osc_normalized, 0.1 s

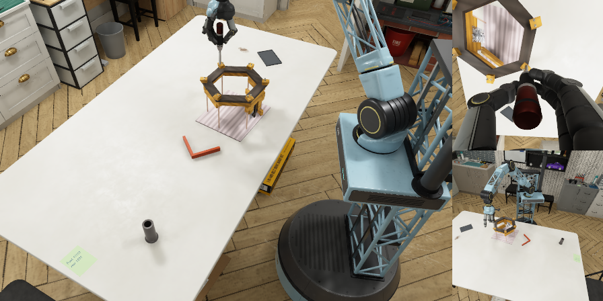R 675 -492 336, 3 1 -100, 96 -28 3, 15, tips 0 -23 174, 30 10 175, 0 15 177, -30 95 176. Base. Camera 464 934 1154, 9 -67 -73, -99 -13 0

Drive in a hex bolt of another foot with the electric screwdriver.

[0.000, 0.000, 0.000, 0.000, 0.000, 0.000, 0.99, 0.000, 0.000, 0.000, 0.000, 0.000, 0.000, 0.000, 0.000, 0.000, 0.000, 0.000, 0.000, 0.000, 0.000, 0.000]
